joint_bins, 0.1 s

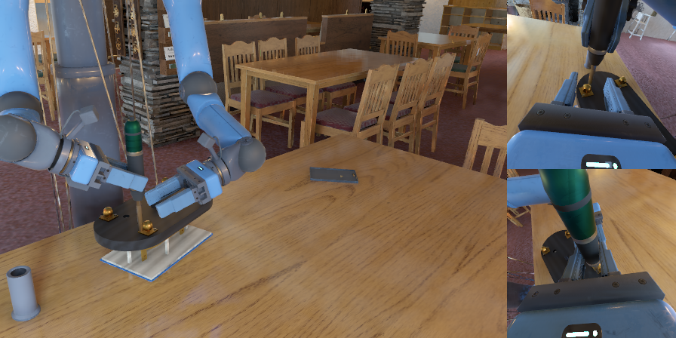R joints 12 12 92 63 -101 102, 526 -109 219, 11 87 -48, 99 -14 -3, 29. L joints -9 18 65 73 -82 86, 527 -69 157, -4 -96 -29, -100 3 1, 50. Torso joints 724. Base. Camera 1291 -403 573, -74 55 -38, 58 81 3

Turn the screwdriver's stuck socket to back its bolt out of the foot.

128 128 128 128 128 128 0 128 128 128 128 128 128 135 128 128 128 128
